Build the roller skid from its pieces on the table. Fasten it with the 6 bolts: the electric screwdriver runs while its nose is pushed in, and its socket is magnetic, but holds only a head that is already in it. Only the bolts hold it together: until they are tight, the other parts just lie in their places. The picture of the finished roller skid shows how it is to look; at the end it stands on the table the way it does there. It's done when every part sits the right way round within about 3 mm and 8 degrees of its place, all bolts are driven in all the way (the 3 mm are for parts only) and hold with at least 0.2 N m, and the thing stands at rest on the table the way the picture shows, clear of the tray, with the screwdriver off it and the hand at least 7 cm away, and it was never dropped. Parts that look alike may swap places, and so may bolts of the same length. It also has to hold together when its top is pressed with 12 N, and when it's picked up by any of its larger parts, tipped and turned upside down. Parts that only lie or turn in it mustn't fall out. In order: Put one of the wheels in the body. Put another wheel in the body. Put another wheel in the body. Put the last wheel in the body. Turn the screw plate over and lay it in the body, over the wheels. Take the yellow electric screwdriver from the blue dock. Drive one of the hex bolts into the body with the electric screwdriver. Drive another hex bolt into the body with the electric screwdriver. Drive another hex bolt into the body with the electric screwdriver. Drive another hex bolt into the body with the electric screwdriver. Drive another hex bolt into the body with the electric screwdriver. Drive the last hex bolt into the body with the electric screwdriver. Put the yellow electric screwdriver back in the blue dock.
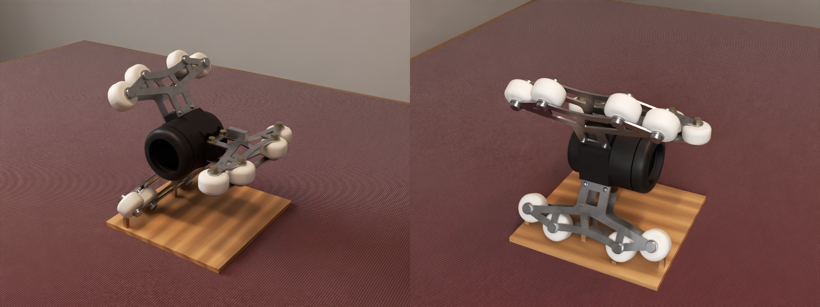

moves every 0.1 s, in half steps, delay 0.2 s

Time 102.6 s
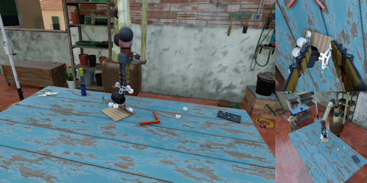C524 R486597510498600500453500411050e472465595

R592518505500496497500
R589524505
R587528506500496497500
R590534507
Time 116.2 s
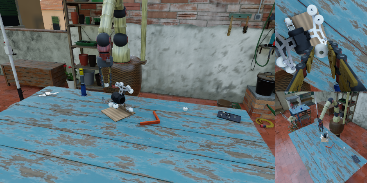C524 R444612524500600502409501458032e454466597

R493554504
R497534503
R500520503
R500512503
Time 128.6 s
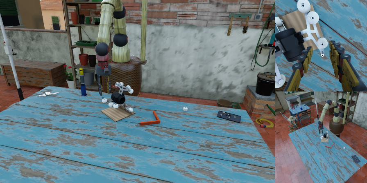C524 R445616524499600501410499456045e454468595

R570432509501486499500
R583448511501484499500
R591462514501482499500
R596474515501482499500
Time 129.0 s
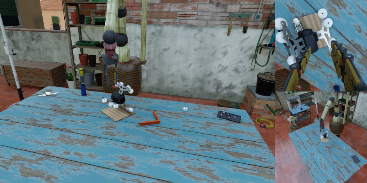C524 R460601525498600501415499447050e461461605

R600482514501480499500
R601492516501480499500
R601500516500480497500
R601508518500478497500
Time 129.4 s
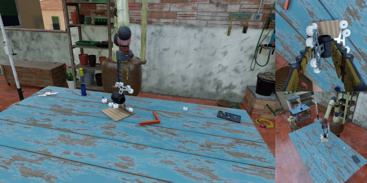C524 R482597528498600501423499436050e469459608

R600512517500478497500
R601518516500480497500
R601520513500480497500
R600524514500478497500
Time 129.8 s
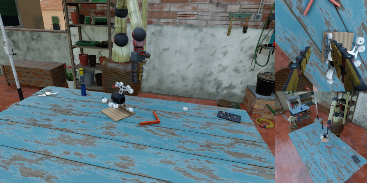C524 R504600531498600501434499425050e478461607

R597526517500478497500
R597530517499480499500
R598532515499480499500
R597534514500480497500
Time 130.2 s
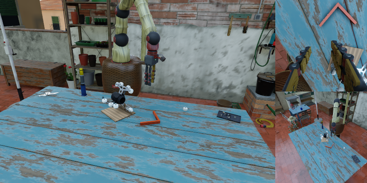C524 R526606534497600500447499415050e488465603

R594536514500480497500
R591538514500480497500
R590540515500482497500
R590542515500482497500
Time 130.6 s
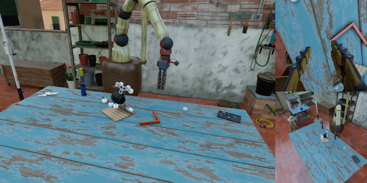C524 R547615536497600500460499408050e501473599

R591546517499482499500
R591550517499482499500
R590552515500484497500
R586556513500484497500
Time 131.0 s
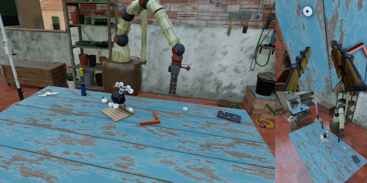C524 R567625539497600500472499404050e514483597

R582560512499484499500
R570560511499486499500
R555558509500486497500
R532550506499488496500
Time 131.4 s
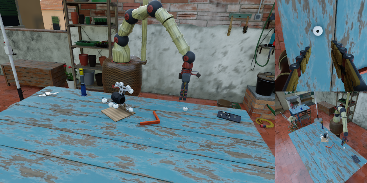C524 R585638541497600500483500401050e527496594

R511536503
R501520501499498499500
R499510501
R500506503
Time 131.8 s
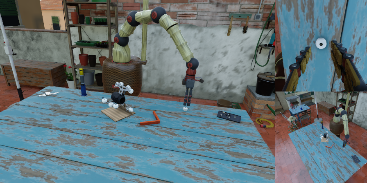C524 R589646542498600500489500401050e531503593

R498506504
hold
hold
hold
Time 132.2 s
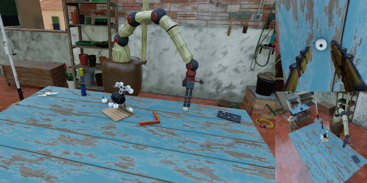C524 R589648542498600500489499401050e532504592

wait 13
R499500501
R499506501
R500512503
R500516503
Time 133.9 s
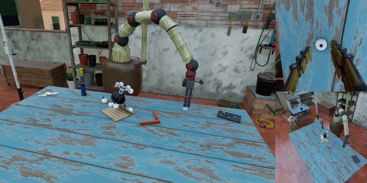C524 R589649542498600500489499401050e532505592

R500518503
R497516503
R497514503
R499512501
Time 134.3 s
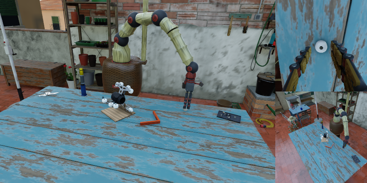C524 R589653542498600500489500401050e533508591

R500512503
R500512503
R497512503
R496508501
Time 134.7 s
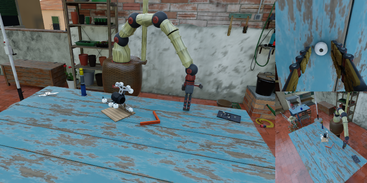C524 R590657542498600500489500401050e534510591

R497502500
R499498501
hold
R500496503500500497478
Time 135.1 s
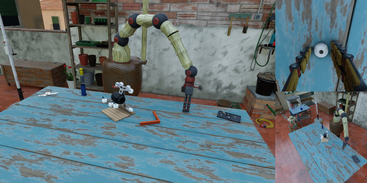C524 R589659542498600500489500401050e534511590

hold
R497496503500500500500
hold
hold
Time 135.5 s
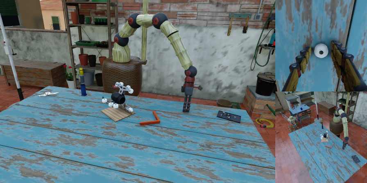C524 R589659542499600500489500401044e534511590

hold
hold
hold
hold
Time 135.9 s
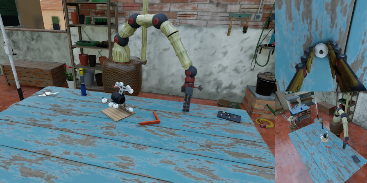C524 R589659542499600500489500401032e534511590

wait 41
R499492501
R499484501
R494472503
R483456502500506500500
R469440502500510500500
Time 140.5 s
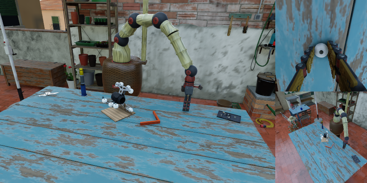C524 R589656542499600500489500401032e533509591

R449428498500512500500
R429426497501514501500
R418430499501516501500
R415434499501516501500
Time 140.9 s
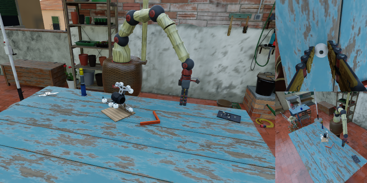C524 R578643541499600500480500402032e524496593

R415436496501516501500
R413440494500516503500
R410442493500516503500
R408442495501516501500
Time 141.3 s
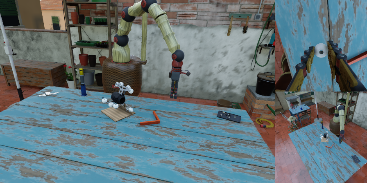C524 R560629540500600500468500405032e511482596

R405442497501516501500
R402444497501518504500
R405446495501518504500
R407448493500518503500
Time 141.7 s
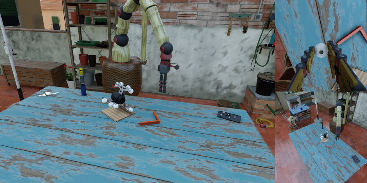C524 R539618539500600500456500410032e497471600

R404452493501520501500
R401456493501520501500
R401460496500520503500
R401462499500520503500
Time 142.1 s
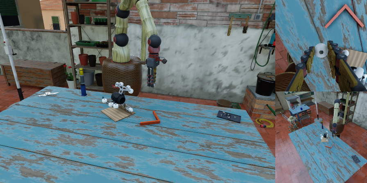C524 R519608537500600501444500417032e484464605

R400464497500520503500
R398466496500520503500
R398468496500520503500
R398470496501520501500
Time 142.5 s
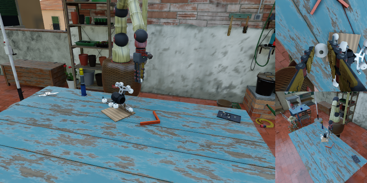C524 R497600536500600500432500427032e474459611

R394476497501520501500
R393482496500520503500
R394490494500520503500
R394500494500520503500
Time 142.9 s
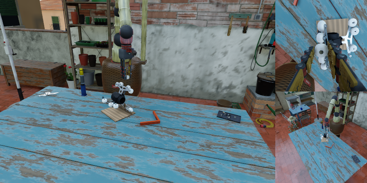C524 R474596535500600501422501438032e465456614

R393514493500520503500
R395530496500518503500
R405548497500516503500
R421566500500514503500
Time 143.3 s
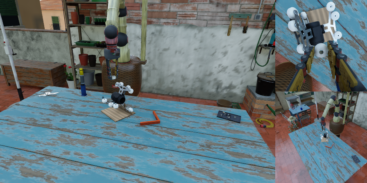C524 R452599533500600501414501450032e458458611

R442584499500512503500
R463588498497508503500
R482574501497506503500
R494552503499504501500
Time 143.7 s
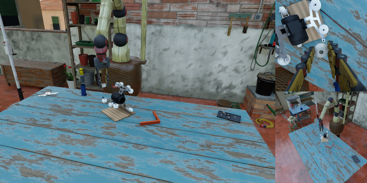C524 R439616532500600502409501458032e451466600

R500532503
R499520501
R499512501
R500508503
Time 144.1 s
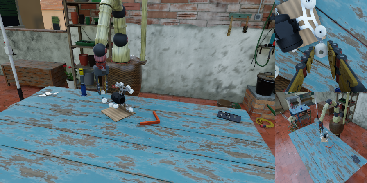C524 R438625532499600501409500459032e450470595

R500504503
R499502501
hold
hold
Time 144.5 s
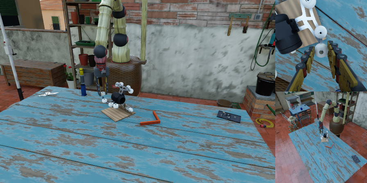C524 R438627532499600501409500459032e450471593

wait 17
R500498503
R500500503
R500502503
R500502503
R500502503
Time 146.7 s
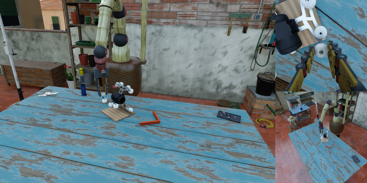C524 R439627532499600501409500459032e450472593

R498502504
R498502504
R499504501
R499504501
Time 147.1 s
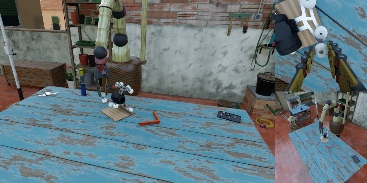C524 R439628533499600501409500459032e450472592

R499504501
R500506503
R500508503
R499508501
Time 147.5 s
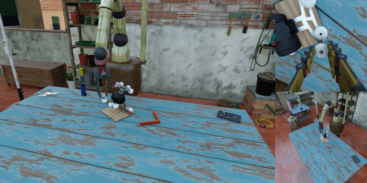C524 R439630532499600501409500459032e450473591

R499510501
R499508501
R500506503
R500506503
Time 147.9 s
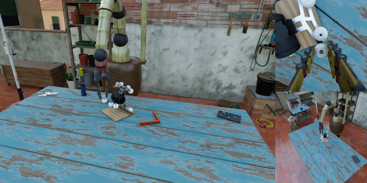C524 R439632532499600502409500459032e449475590

R500506503
R499508501
R499508501
R500506503
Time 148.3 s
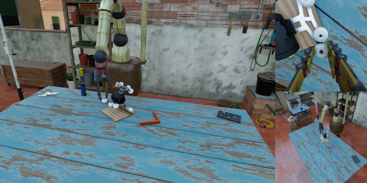C524 R439634532499600501409500459032e449476588

hold
hold
hold
hold
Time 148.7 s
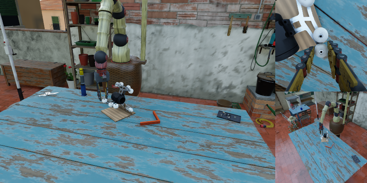C524 R439635532499600501409500459032e449476588

R500504503
hold
R500502503
R500500503500500500515
R500500503500500500510
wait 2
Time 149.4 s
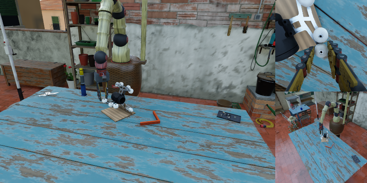C524 R439635532499600502409500459032e449476588

hold
hold
hold
hold
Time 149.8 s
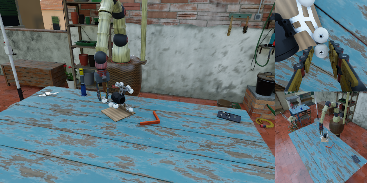C524 R439636532499600502409500459047e449477588

hold
R499496501
hold
hold
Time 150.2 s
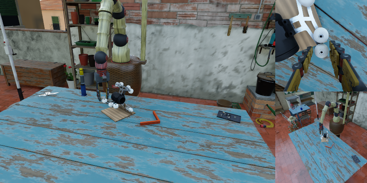C524 R439635532499600501409500459042e449477588

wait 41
R499492501
R497484503
R498472504
R498460504
R498448504
